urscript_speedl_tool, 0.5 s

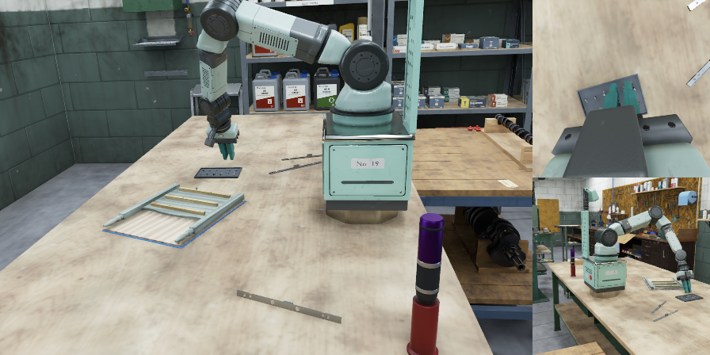R -149 464 1570, 10 90 43, 98 0 -21, 12. Camera 1284, -2 33 94, 100 5 0

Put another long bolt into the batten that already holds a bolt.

speedl(in_tool([-0.021, 0.001, 0.015, 0.01, 0.27, -0.02]), a=5)
rq_move(222)
